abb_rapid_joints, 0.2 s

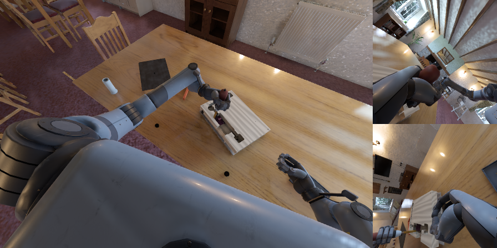R joints -49 53 11 124 132 -29 27, 359 -287 121, 36 93 1, 77 -29 -57, 0, tips 18 39 107, 24 50 109, 6 43 72, -13 41 64. L joints 32 25 -28 78 129 -89 6, 436 -18 216, -90 -42 4, -43 90 -2, 0, tips 38 -59 105, 24 -37 71, 6 -35 70, -12 -32 65. Torso joints 672. Base. Head 21 62. Camera 109 23 648, 44 17 -88, 36 -93 0
T_ROB_R: MoveAbsJ [-49.1,53.0,10.7,123.9,131.8,-28.7,27.0], vmax, fine, tool0;
T_ROB_R: g_MoveTo 0.0;
T_ROB_R: Set_thumb [17.6,39.2,107.4];
T_ROB_R: Set_index [24.2,50.0,108.7];
T_ROB_R: Set_middle [5.6,43.5,72.4];
T_ROB_R: Set_ring [-13.2,40.6,64.2];
T_ROB_L: MoveAbsJ [31.7,24.6,-28.3,78.2,128.9,-88.7,5.5], vmax, fine, tool0;
T_ROB_L: g_MoveTo 0.0;
T_ROB_L: Set_thumb [38.3,-59.0,104.6];
T_ROB_L: Set_index [24.0,-36.6,70.9];
T_ROB_L: Set_middle [5.6,-35.5,69.9];
T_ROB_L: Set_ring [-12.4,-31.7,65.3];
Set_torso [672.2];
Set_base [0.0,0.0,0.0];
Set_head [21.0,62.2];

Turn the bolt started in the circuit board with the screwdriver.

T_ROB_R: MoveAbsJ [-49.0,53.1,10.6,123.9,131.8,-28.6,27.1], vmax, fine, tool0;
T_ROB_R: Set_thumb [17.8,39.6,107.2];
T_ROB_R: Set_index [24.2,49.6,108.4];
T_ROB_R: Set_middle [5.6,43.5,71.8];
T_ROB_R: Set_ring [-13.2,40.6,64.3];
T_ROB_L: MoveAbsJ [32.0,24.5,-28.3,77.9,128.6,-88.9,4.9], vmax, fine, tool0;
T_ROB_L: Set_thumb [36.5,-64.4,101.9];
T_ROB_L: Set_index [24.0,-43.6,55.9];
T_ROB_L: Set_middle [6.6,-45.4,57.9];
T_ROB_L: Set_ring [-13.4,-42.9,51.4];
